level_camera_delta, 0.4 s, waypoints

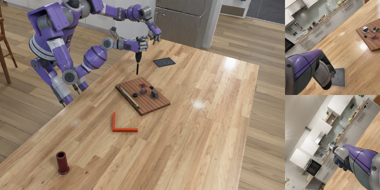R 75 623 1299, 83 -3 56, 56 -2 -83, 0, tips 65 95 80, 22 49 84, 5 46 83, -12 45 82. L 141 793 1625, 0 100 0, -82 0 57, 0, tips 21 -44 81, 17 -48 125, 6 -44 74, -10 -40 66. Base. Camera 1717, 5 62 79, 100 -8 0

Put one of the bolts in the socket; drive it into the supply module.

R500499500500500501500t499500500i500500496m500500496r500499497 L517595532500500500500t500500500i500499501m500500500r500500500 B500500500
